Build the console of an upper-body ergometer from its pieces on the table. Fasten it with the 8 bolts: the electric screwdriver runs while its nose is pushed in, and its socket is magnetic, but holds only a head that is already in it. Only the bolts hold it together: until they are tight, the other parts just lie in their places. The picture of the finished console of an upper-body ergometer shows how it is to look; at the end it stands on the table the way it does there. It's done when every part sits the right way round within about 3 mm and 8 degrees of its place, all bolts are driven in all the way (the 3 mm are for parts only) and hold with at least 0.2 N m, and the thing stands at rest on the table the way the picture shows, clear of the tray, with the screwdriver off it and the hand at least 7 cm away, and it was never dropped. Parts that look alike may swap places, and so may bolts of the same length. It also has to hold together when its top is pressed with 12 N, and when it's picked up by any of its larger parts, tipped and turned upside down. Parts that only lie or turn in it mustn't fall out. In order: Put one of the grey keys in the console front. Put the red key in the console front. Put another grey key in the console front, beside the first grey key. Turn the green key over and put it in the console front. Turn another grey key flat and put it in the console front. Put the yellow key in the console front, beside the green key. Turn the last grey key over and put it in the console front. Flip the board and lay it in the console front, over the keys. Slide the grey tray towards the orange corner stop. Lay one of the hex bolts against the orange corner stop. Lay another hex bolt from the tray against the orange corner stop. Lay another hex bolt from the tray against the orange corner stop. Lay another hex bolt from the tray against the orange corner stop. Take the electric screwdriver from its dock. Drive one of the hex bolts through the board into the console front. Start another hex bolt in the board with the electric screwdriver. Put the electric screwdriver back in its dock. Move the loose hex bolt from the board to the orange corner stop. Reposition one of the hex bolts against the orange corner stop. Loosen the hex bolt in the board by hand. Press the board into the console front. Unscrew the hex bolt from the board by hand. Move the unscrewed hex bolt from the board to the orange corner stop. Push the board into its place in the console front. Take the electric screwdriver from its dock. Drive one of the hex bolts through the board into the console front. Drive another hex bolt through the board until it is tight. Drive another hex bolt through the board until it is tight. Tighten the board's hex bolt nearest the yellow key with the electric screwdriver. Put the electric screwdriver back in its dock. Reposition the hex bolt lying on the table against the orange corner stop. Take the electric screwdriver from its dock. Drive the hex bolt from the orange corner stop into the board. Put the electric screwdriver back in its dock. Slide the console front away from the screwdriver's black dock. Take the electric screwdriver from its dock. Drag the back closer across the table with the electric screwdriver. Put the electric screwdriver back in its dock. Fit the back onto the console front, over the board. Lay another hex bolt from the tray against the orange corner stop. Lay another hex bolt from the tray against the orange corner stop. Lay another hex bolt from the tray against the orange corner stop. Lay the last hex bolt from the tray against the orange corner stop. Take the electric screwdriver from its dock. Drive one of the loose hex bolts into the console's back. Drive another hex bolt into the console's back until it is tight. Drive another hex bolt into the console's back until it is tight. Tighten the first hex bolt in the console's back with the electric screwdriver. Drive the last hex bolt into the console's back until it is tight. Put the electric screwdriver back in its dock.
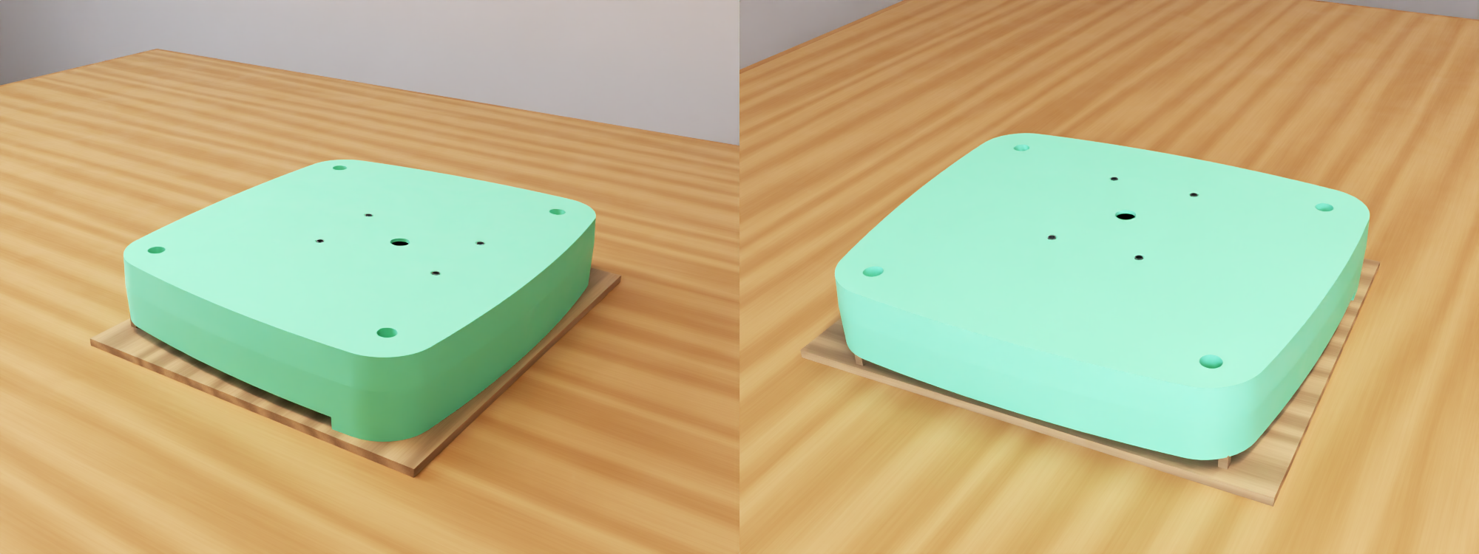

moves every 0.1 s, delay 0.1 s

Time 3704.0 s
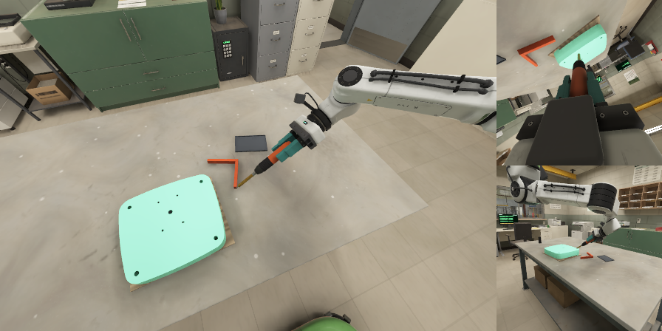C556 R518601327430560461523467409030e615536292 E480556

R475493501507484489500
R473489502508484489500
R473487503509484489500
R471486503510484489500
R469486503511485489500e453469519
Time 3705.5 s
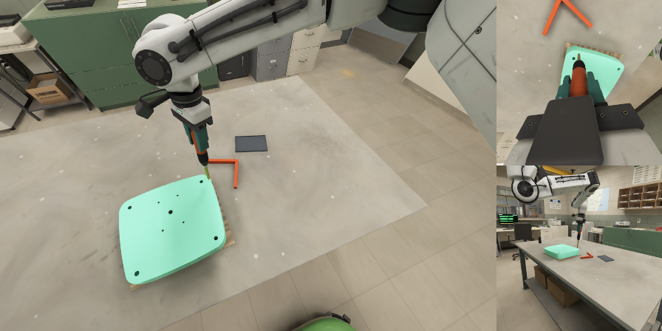C556 R463590327498600492574496433030e546505312 E480556

R486502496505497500500
R495500498502499500500
hold
hold
hold
hold
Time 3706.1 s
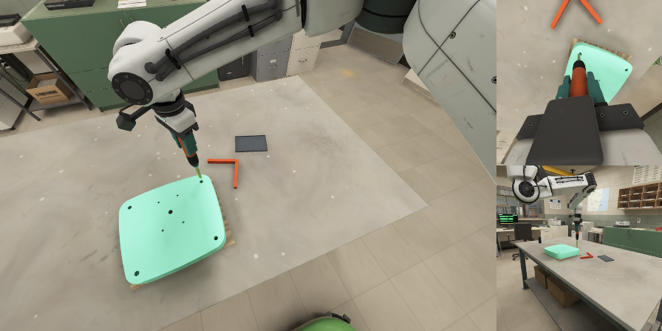C556 R458591326499600499576500435030e538505311 E480556

R500499500
R500499500500500499500e497497498
hold
hold
hold
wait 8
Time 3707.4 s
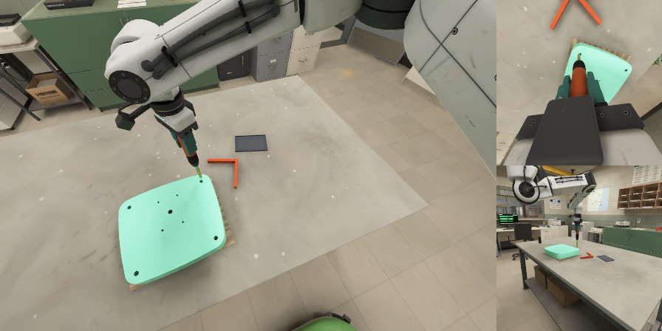C556 R463594322500600499576500435030e543507307 E480556

hold
hold
hold
hold
hold
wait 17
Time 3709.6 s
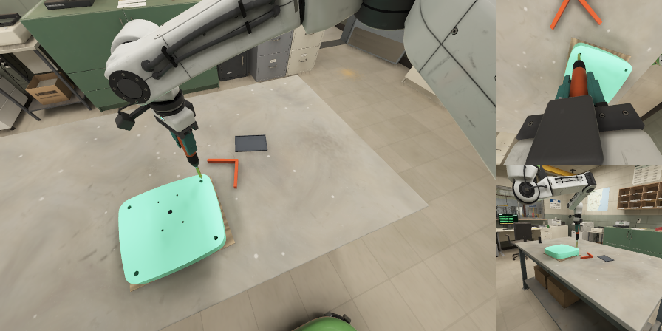C556 R463594322500600499576500435030e543507307 E480556

hold
hold
hold
hold
hold
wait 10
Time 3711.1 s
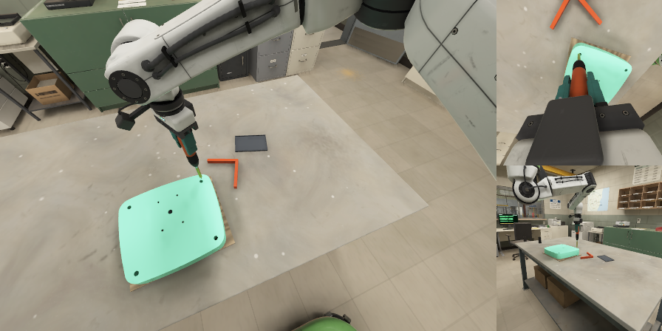C556 R463594322500600499576500435030e543507307 E480556

hold
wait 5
R500502498
R499508495
R499511495
R500510496
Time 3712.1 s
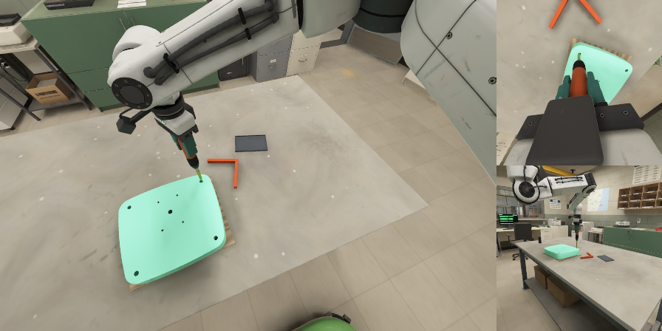C556 R462597321500600499576500435030e542509307 E480556

R501506498
hold
R500499500
hold
hold
hold
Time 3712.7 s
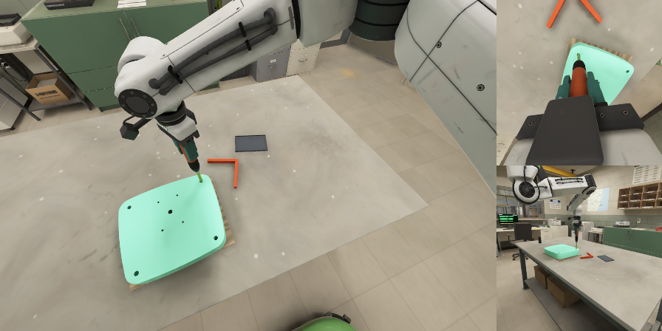C556 R462599321500600499576500435030e542510307 E480556

hold
hold
hold
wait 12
R499499500
hold
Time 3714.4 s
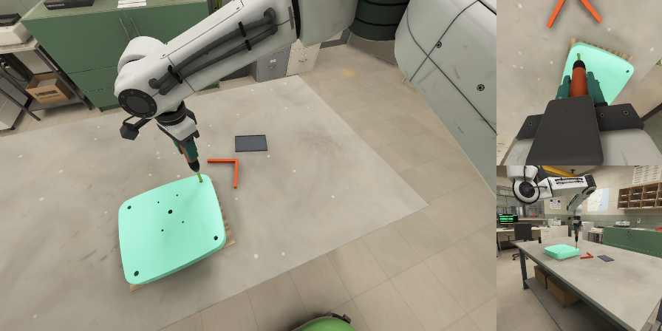C556 R462599321500600499576500435030e542510307 E480556

R499500500
R500500500
R500501500
R500501500
R500501499
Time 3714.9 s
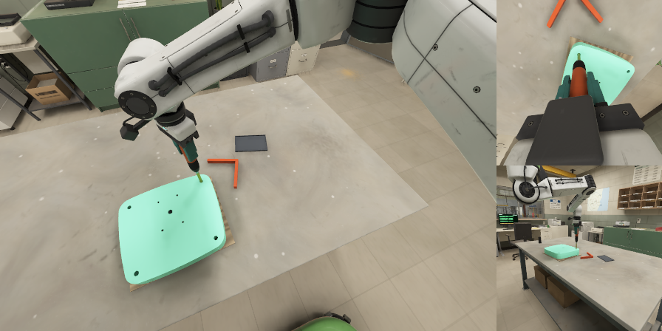C556 R462600321500600499576500435030e541511307 E480556

R500501499
R501502499
R501502500
R500501500
R500501500
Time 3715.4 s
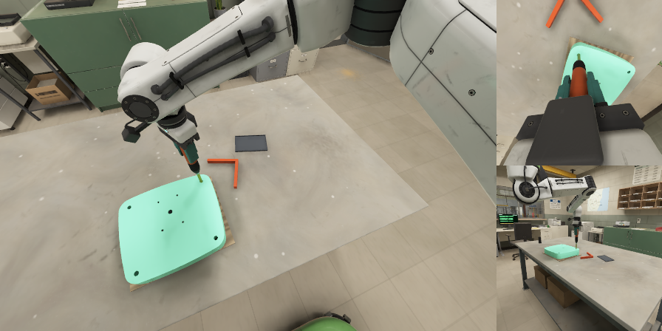C556 R462601321500600499576500435030e541511308 E480556

hold
hold
R500498500
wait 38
R500499501
hold
hold
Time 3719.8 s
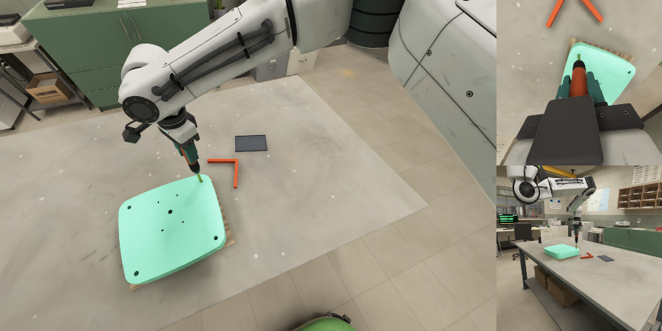C556 R462602321500600499576500435030e541512308 E480556

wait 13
R501500500
hold
R501500499
R500499500
hold
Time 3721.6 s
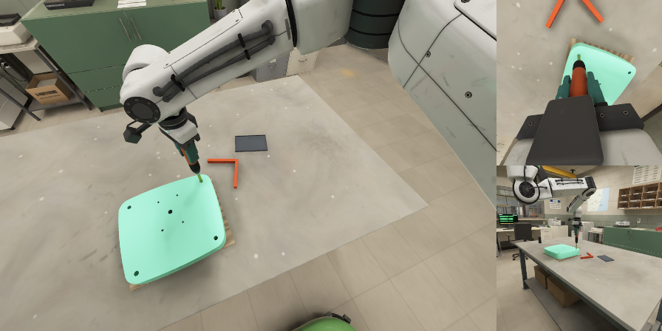C556 R462602321499600499576500435030e541512308 E480556

R500498500
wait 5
R500498500
R500497499
R500497499
hold
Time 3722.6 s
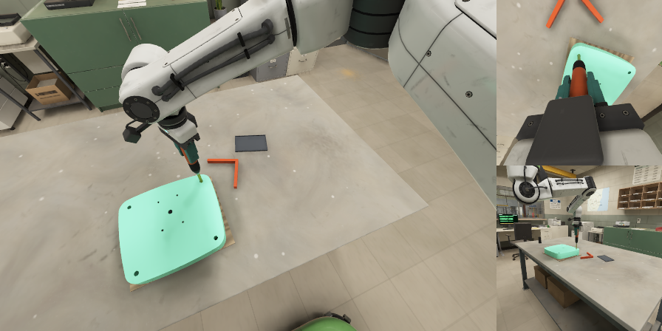C556 R462602321500600499576500435030e541512308 E480556

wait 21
R501499501
hold
R501500500
R500500500
R500501500
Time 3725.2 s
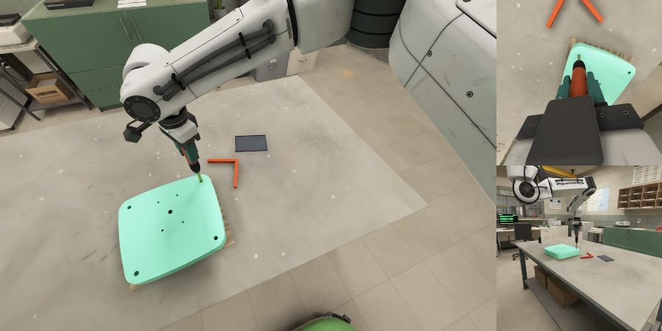C556 R462602321499600499576500435030e542512308 E480556

hold
R500500500501500500500
R500500500
R500500500
R500500500
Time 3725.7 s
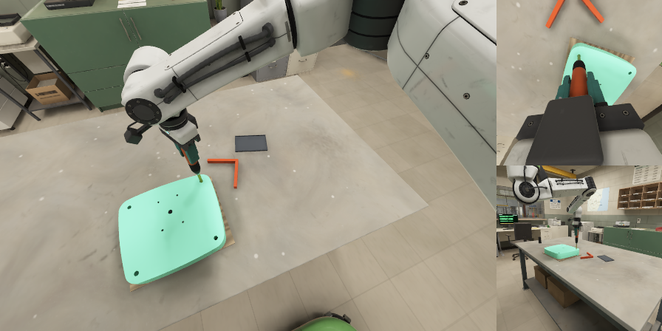C556 R462603321499600499576500435030e542513308 E480556

R500500500
R500500500
R500500500
R500500500
R500501500
hold
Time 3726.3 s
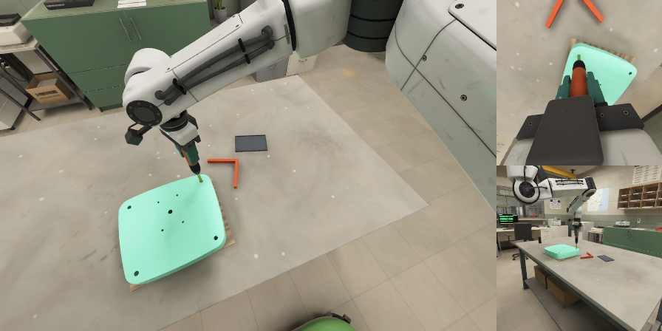C556 R462604321499600499576500435030e541513308 E480556

R500499500
hold
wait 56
R500499501
R500500501
hold
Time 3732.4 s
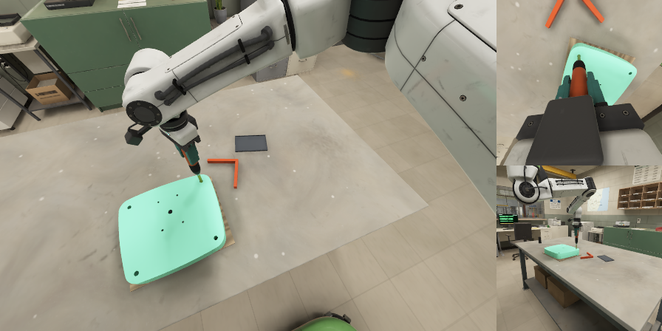C556 R462603321499600499576500435030e541513308 E480556

R500500501
R500500500
R500500498
R500500497
hold
R501500500
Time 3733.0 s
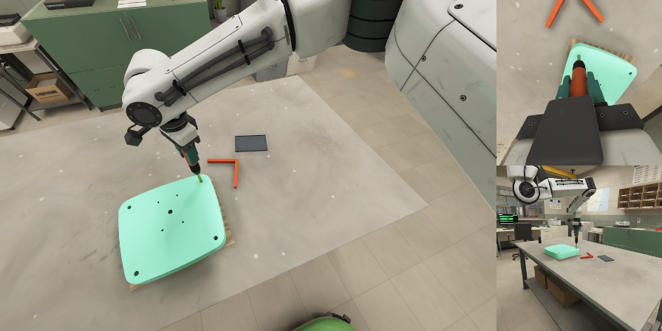C556 R462604321499600500576500435030e541513308 E480556

R501500503
R501501503
hold
R500500500
R500500499
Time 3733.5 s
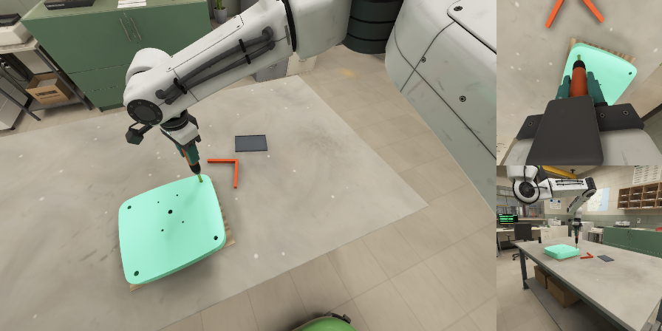C556 R462604321499600499576500435030e542514308 E480556

hold
R500499500
hold
hold
hold
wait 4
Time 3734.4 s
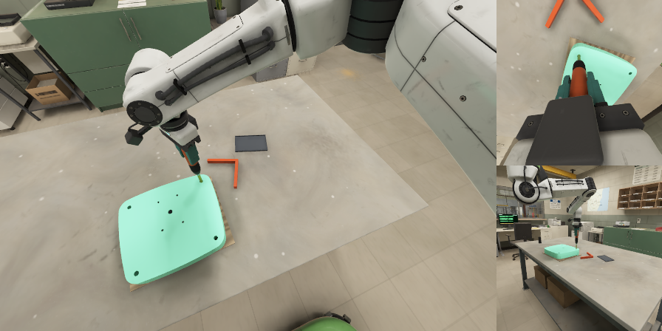C556 R462603321499600499576500435030e542514308 E480556

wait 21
R500500500
R500501500
hold
R500502500
R500503499
hold
R501504499
hold
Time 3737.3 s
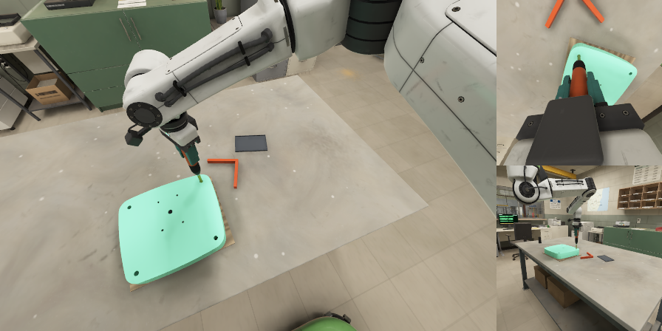C556 R462604321500600499576500435030e541514308 E480556

R501505500
hold
hold
hold
hold
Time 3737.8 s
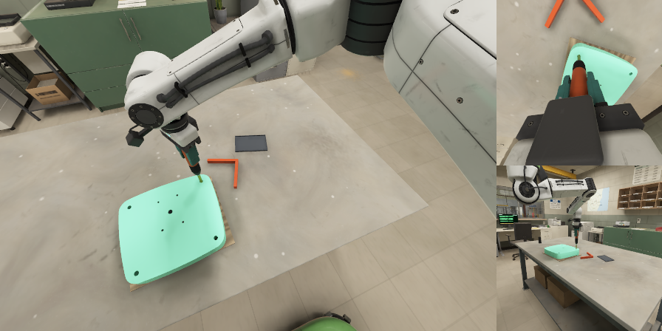C556 R462604321499600499576500435030e541514308 E480556

R501504501
hold
hold
hold
R500503501
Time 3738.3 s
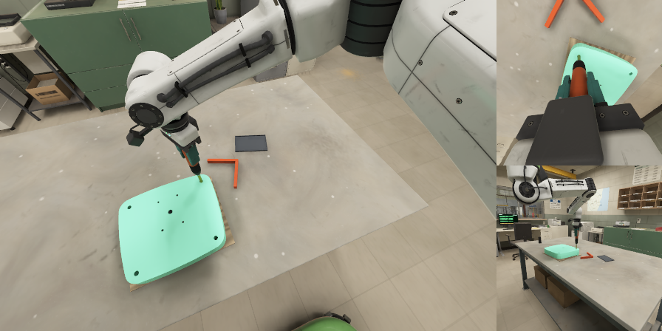C556 R462605321499600499576500435030e542515308 E480556

R500503500
hold
hold
R500503500
hold
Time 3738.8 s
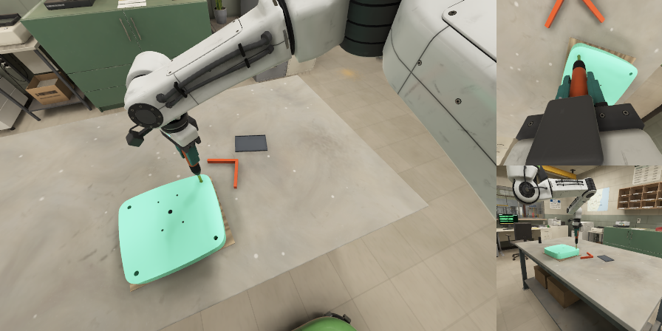C556 R462605321499600499576500435030e541515308 E480556

R500502500
hold
hold
hold
hold
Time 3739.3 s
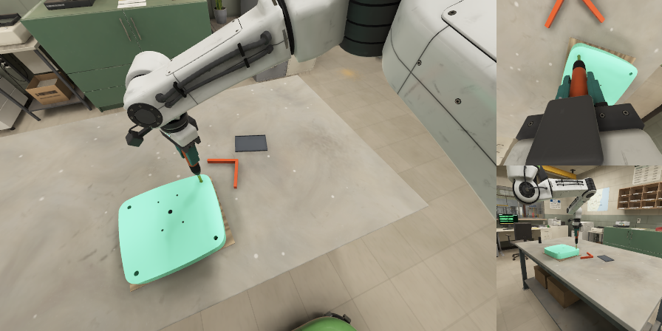C556 R462605321500600499576500435030e541514308 E480556

hold
hold
hold
hold
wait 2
R501503500
